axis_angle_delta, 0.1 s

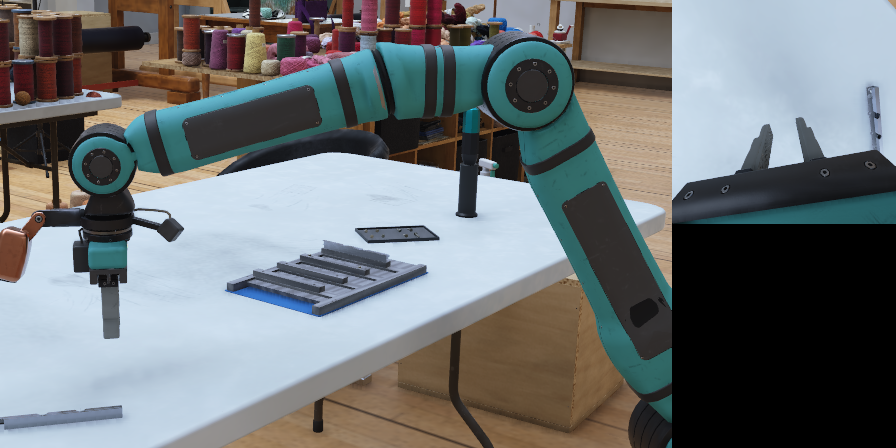R 696 526 68, -1 -1 -100, -70 72 -1, 33. Base. Camera -322 1526 572, 54 -81 -25, -83 -56 2

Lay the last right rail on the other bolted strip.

position: -0.1 6.5 -0.5; rotation: 0.06 0.08 0.99 5.3; gripper: 3.6
